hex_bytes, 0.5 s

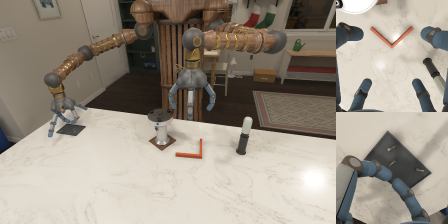R -634 615 901, 0 100 0, -95 0 30, 8, tips 0 -14 163, 146 0 158, 0 14 162, -146 0 157. L 87 409 697, 0 100 0, 17 0 99, 137, tips 0 79 179, 78 0 179, 0 -78 179, -78 0 179. Base. Camera 1434, -2 53 85, 100 5 0

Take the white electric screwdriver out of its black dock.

800800800800800800F5080080080080080080080080080080080080053082D7DE80C812C835698007AE8027A2800803800859802861800803800800800
